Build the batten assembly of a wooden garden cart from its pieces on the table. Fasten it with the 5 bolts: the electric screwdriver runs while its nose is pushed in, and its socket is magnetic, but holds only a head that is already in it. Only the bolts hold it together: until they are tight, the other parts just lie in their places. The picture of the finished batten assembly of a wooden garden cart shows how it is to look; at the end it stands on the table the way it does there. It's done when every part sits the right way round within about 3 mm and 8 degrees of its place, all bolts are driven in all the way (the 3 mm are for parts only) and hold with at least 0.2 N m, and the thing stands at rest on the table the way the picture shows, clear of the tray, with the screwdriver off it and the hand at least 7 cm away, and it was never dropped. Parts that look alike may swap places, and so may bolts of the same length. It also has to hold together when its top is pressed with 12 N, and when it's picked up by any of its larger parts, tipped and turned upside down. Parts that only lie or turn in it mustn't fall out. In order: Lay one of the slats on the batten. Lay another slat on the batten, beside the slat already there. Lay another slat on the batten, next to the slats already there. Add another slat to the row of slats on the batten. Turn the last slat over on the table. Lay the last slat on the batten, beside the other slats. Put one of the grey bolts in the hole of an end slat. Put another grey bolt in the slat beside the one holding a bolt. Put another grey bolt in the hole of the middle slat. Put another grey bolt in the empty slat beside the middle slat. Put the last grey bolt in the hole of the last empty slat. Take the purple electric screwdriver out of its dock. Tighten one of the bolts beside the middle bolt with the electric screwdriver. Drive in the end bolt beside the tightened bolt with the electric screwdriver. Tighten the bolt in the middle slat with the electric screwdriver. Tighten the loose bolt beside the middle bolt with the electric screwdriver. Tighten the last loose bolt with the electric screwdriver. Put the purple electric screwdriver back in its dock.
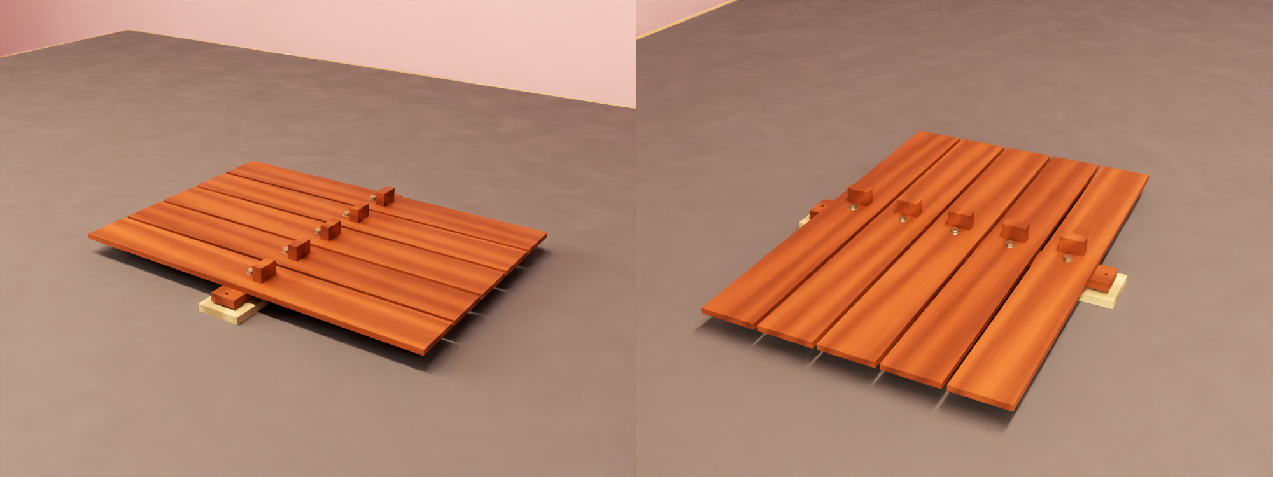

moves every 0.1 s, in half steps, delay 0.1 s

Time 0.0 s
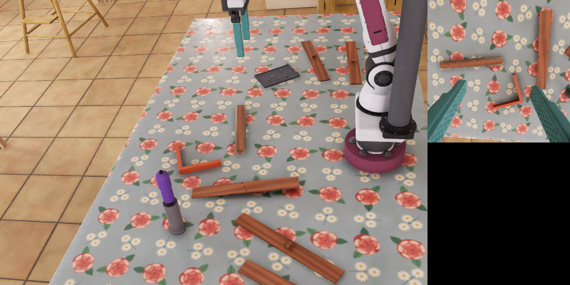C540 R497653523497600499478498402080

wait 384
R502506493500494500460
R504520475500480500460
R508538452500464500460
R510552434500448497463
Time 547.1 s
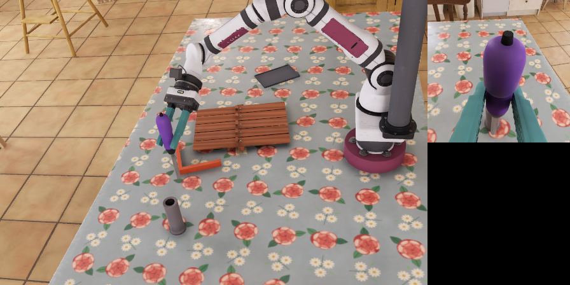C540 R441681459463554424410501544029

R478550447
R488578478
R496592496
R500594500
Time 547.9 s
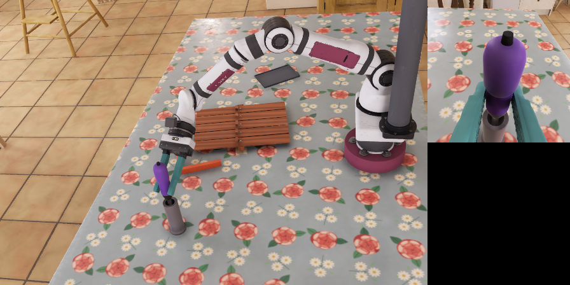C540 R437709449466553422408500539029

R500520500
R500514500
R500508500
hold
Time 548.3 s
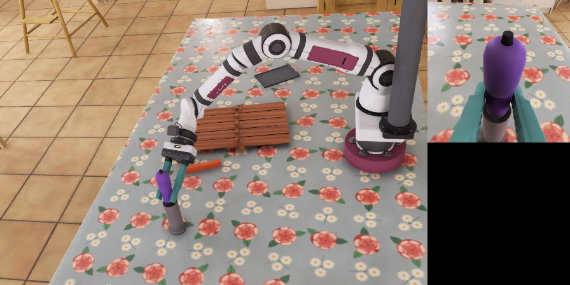C540 R437713449466553422408499540029

hold
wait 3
R500502500500500500521
R500504500
hold
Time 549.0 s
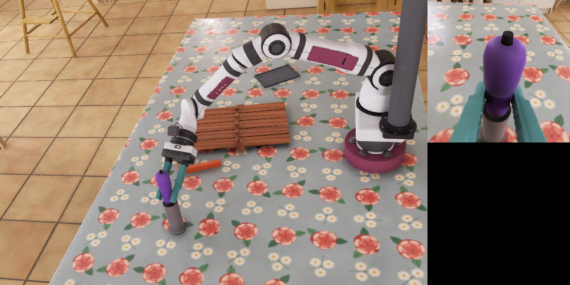C540 R437713449466553422408500539042

hold
hold
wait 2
R505490512
R513476529
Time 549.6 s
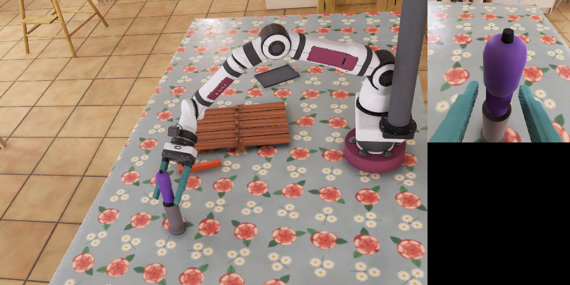C540 R437713450466553422408500540050

R518464543
R519460548
R517464542
R513474532
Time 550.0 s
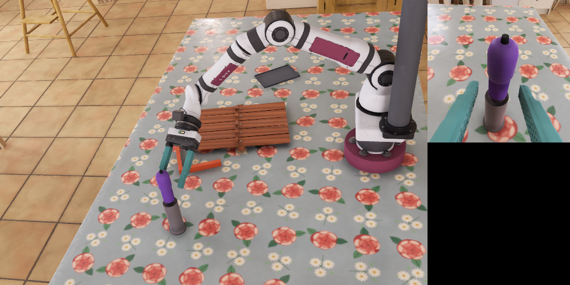C540 R441705459466553422408499540050

R508484520
hold
R501498501
hold
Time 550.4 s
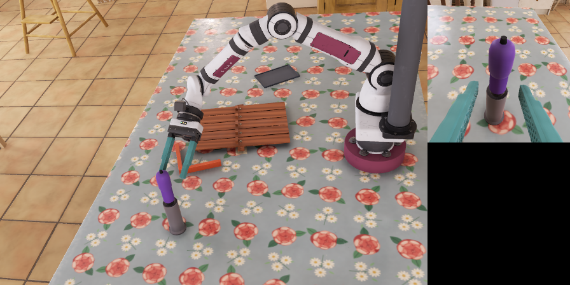C540 R442703461466553422408500540050

hold
hold
hold
hold
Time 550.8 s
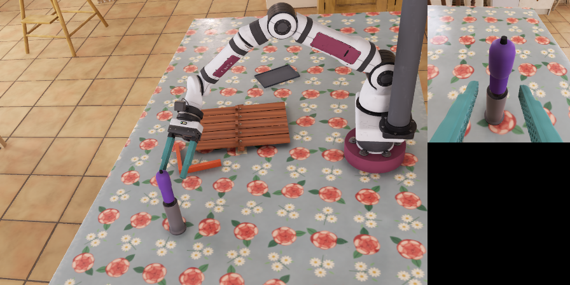C540 R442703461466553422408500539050

hold
hold
hold
hold
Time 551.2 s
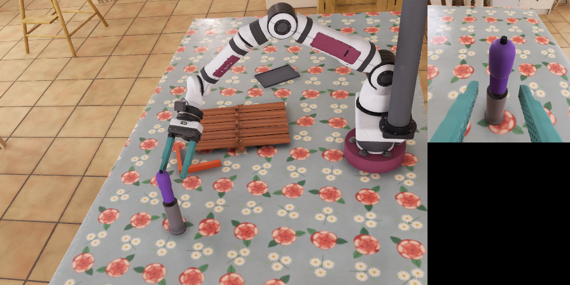C540 R442703461466553422408500539050

done
